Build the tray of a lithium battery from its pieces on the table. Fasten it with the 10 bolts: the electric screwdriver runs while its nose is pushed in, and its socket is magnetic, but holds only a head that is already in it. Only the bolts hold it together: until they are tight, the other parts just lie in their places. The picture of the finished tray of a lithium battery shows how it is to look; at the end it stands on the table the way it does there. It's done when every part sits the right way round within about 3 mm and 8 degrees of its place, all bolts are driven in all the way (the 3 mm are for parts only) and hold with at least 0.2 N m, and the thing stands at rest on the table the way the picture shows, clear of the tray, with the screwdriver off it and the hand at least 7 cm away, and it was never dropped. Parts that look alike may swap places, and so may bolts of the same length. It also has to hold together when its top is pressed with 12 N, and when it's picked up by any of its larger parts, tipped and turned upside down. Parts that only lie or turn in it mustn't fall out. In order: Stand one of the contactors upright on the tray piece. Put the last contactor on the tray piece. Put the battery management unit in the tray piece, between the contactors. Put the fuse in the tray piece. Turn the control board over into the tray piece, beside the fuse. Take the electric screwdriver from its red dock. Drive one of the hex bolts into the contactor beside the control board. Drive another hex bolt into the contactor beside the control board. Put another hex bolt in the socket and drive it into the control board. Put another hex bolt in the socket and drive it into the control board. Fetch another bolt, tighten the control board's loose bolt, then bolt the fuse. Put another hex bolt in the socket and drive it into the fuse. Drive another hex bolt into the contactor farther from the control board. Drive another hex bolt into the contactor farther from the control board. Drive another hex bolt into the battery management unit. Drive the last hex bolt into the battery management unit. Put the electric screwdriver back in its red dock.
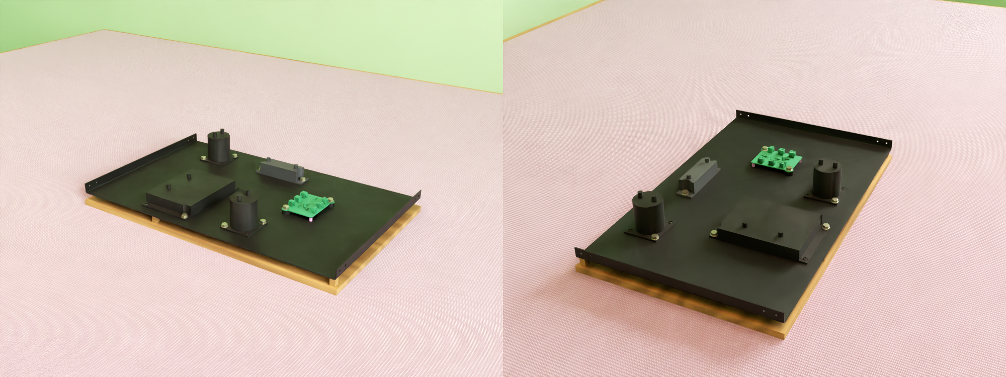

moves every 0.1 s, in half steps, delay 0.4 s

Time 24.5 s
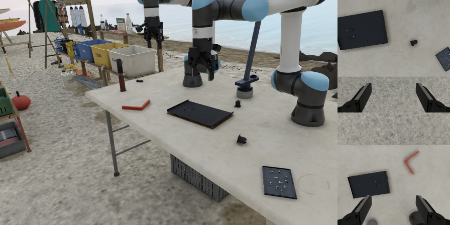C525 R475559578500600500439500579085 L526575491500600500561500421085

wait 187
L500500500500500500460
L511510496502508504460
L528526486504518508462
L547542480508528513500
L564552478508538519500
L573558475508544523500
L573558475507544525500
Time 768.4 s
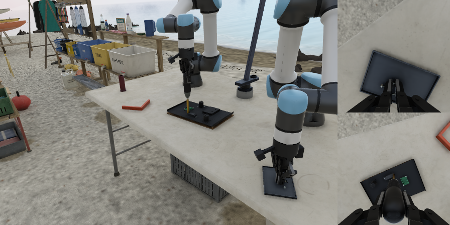C525 R515594551500600500461500592036 L581643412499600500492500600006

L500500500500500500504
hold
R500508500
hold
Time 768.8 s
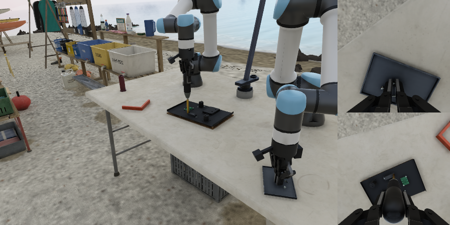C525 R515595551500600500461500592036 L580644412499600500492500600006

hold
R502508501 L504500501
L510500500
L510500500
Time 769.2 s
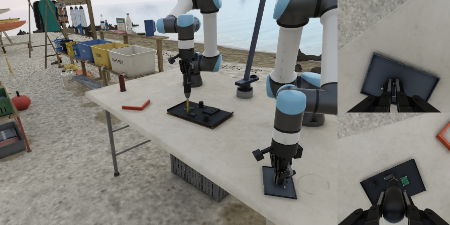C525 R515595551500600500461500592036 L580644412499600500492500600006

L510500500
L507500500
L504502501
hold
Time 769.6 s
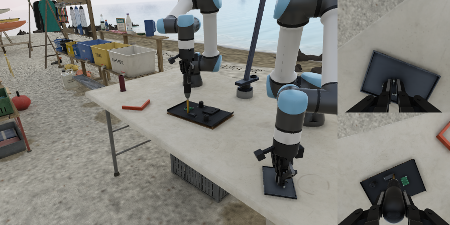C525 R515595551500600500461500592036 L582643412499600500492500600010

hold
hold
hold
hold
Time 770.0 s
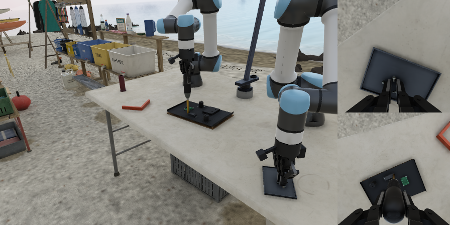C525 R515595551500600500461500592036 L583644412499600500492500600010

hold
hold
hold
hold
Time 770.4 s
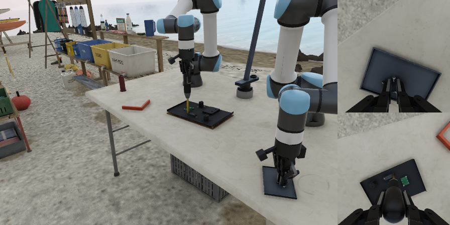C525 R515595551500600500461500592036 L583644412499600500492500600010

hold
hold
R500506500
hold
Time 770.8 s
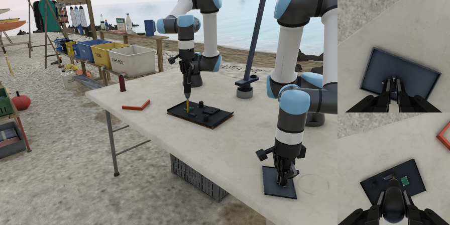C525 R515595551500600500461500592036 L583644412499600500492500600010

hold
hold
hold
hold
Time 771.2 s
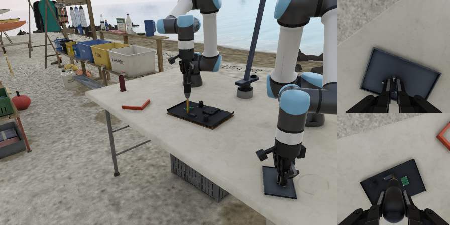C525 R515595551500600500461500592036 L583644412499600500492500600010

hold
hold
hold
hold
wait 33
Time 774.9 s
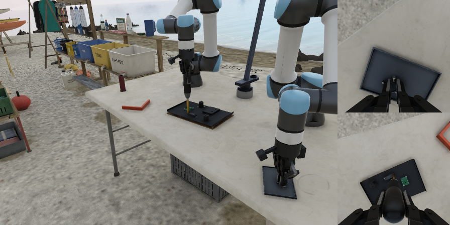C525 R515595551500600500461500592036 L583644412499600500492500600010

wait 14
R502504501 L500500500500500497500
R502498501 L499498502500500490500
R499492502 L497498500501500488500
R499486502 L498498499500500493500
R499474502
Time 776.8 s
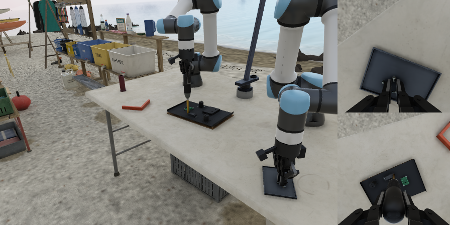C525 R515595551500600500461500592036 L583644412500600500492500600010

R499456502
R499450502
R499450502
R497460500
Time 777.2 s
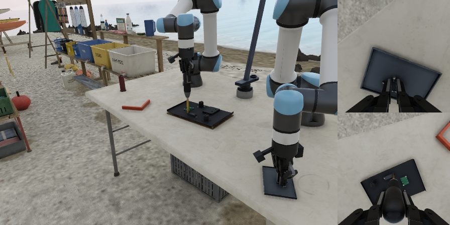C525 R515592552500600500461500592036 L583643412506600500492501600010

R498478499
R500494500
hold
hold
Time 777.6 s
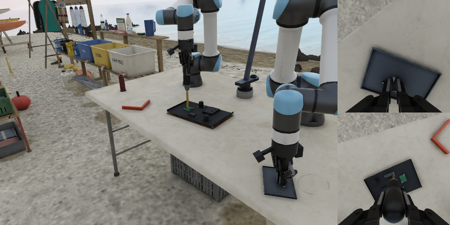C525 R514583552500600500461500592036 L583643412506600500492501600010

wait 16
L502500501499500504500
L502502501500500510500
L500502500500500510500
hold
L500500500
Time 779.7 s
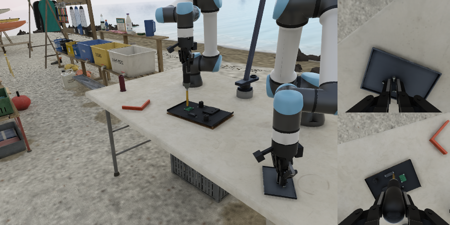C525 R514582552500600500461500592036 L583643412505600500492501600010

hold
hold
hold
hold
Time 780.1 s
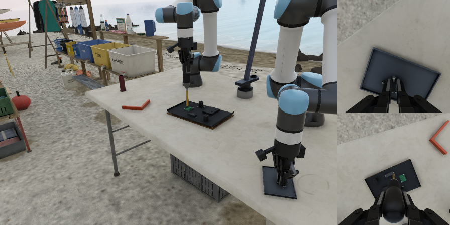C525 R514582552500600500461500592036 L583644412500600500492500600010

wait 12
L500500500500500500490
hold
hold
hold
hold
hold
hold
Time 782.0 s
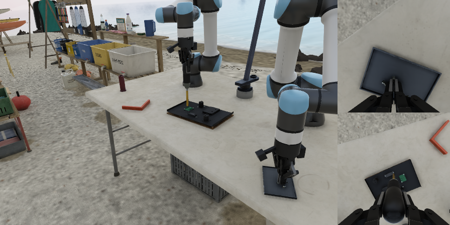C525 R514582552500600500461500592036 L583644412500600500492500600002

hold
L500500500500500500507
hold
hold
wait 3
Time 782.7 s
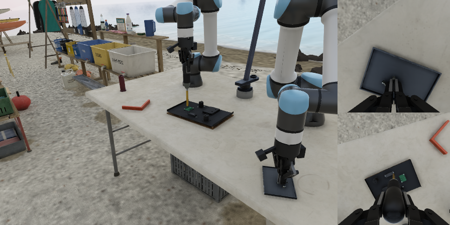C525 R514582552500600500461500592036 L583644412500600500492500600002

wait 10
L500502500
L500504500
hold
L500500500
L500496500
L500488500500500500490
L500482500
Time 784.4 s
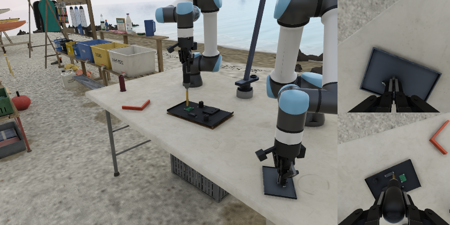C525 R514582552500600500461500592036 L583644412500600500492500600002

L500478500
L500474500
L500474500
L500482500
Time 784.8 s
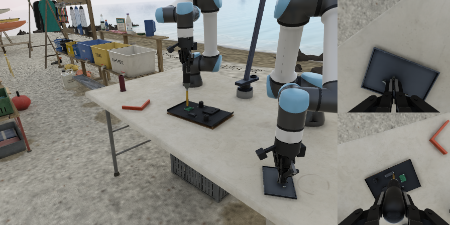C525 R514582552500600500461500592036 L583642412500600500492500600002

L498490499
hold
hold
hold
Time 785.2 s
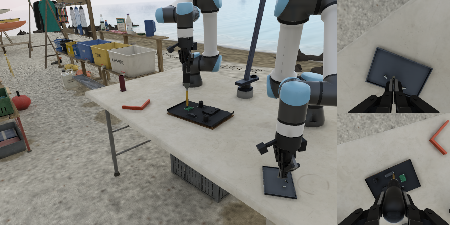C525 R514582552500600500461500592036 L583637412500600500492500600002

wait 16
L500498503502500501500
L496488515508506503500
L491478533514512508500
L482478561525522513500
L474484585536532519500
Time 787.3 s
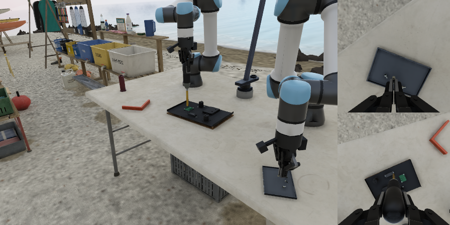C525 R514582552500600500461500592036 L583636412500600500492500600002

L469488599541536525500
L468492603543536529500
L468492603542534534500
L465490604543534537500
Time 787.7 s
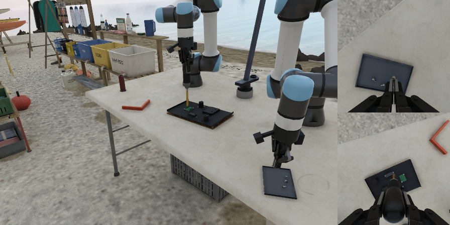C525 R514582552500600500461500592036 L579632425492598517510483598002

L464490603540532540500
L461492603538530543500
L464492603538528546500
L465490601537526547500
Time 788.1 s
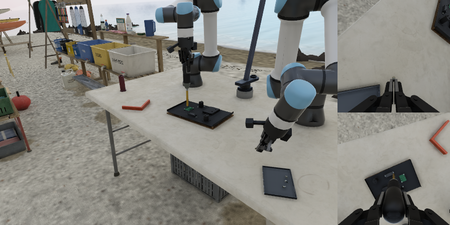C525 R514582552500600500461500592036 L573630445481587545537464586002

L466488599536522549500
L465486601535518551500
L464486598533514552500
L466486597533512552500
